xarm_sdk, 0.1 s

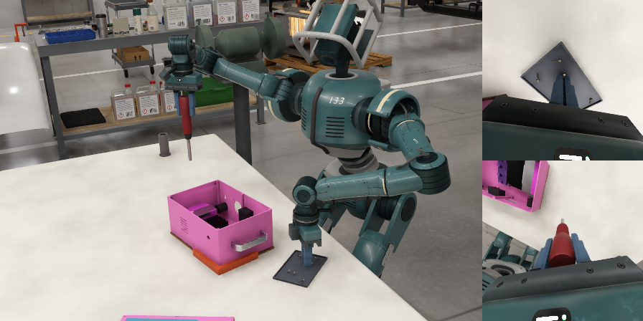R 419 -299 327, 2 1 -100, 49 -87 0, 34. L 420 222 15, 0 0 -100, 49 87 0, 2. Base. Camera 1348 1114 833, -58 -72 -38, -76 64 -5
right.set_servo_cartesian([418.9, -299.0, 327.1, -179.8, -1.2, 29.6])
right.set_gripper_position(263)
left.set_servo_cartesian([419.5, 221.6, 15.0, 179.8, 0.0, 150.7])
left.set_gripper_position(15)
base.move(0.0, 0.0, 0.0)

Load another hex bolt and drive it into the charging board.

right.set_servo_cartesian([418.7, -298.8, 328.3, -179.8, -1.2, 29.6])
right.set_gripper_position(2)
left.set_servo_cartesian([419.8, 221.9, 21.1, 179.8, 0.1, 150.7])
left.set_gripper_position(0)
base.move(0.0, 0.1, 0.0)
